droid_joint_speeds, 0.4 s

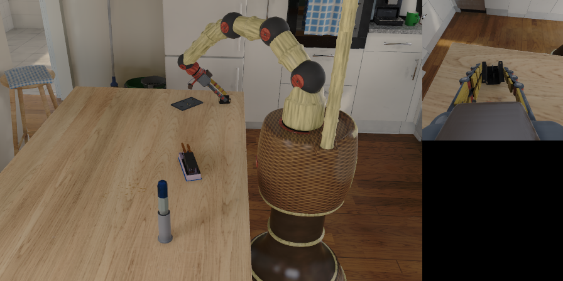R joints 46 53 32 48 -37 78 140, 362 -571 45, -69 -14 -71, -21 98 1, 53. Torso joints 205. Base. Camera 330 1503 944, 4 -87 -49, -100 -5 1

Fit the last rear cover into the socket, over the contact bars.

[-0.03, -0.68, 0.29, 0.54, 0.13, -0.62, -0.28, 0.67, 0.000, 0.000, 0.000, 0.000]
